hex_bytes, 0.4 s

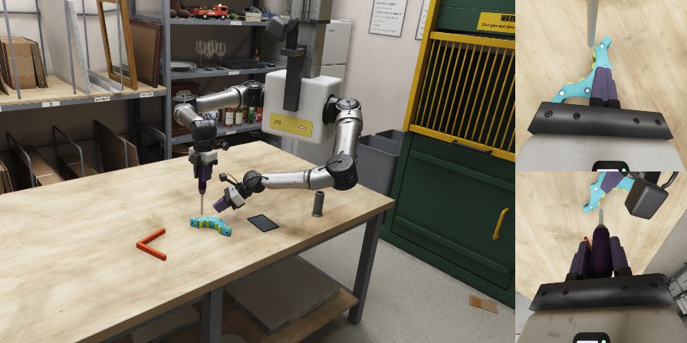R -157 607 1358, 0 100 1, 80 0 -60, 29. L -99 749 1389, -77 62 -12, -16 0 99, 0. Base. Camera 834, 3 39 92, 100 -7 0

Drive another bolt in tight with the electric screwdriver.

90EACD8017FD805E0BFFF8337AE81FD468123C9FFF800800800
